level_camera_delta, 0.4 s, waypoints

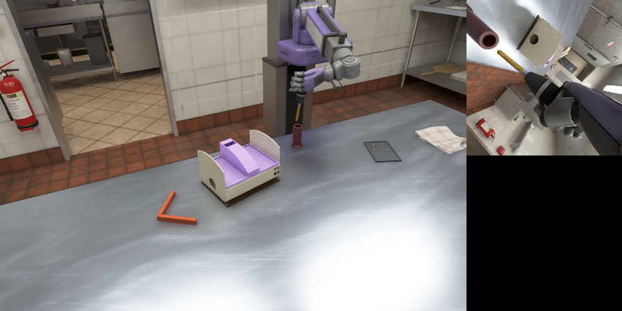R 190 444 1206, -79 10 60, -57 20 -79, 0, tips 35 65 102, 19 33 78, 6 29 74, -8 26 69, -21 28 64. Base. Camera 711, -3 53 84, 100 6 0

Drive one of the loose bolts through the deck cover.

R512500502498509486500t497508494i500497475m499500497r500503485l503502492 B500501500
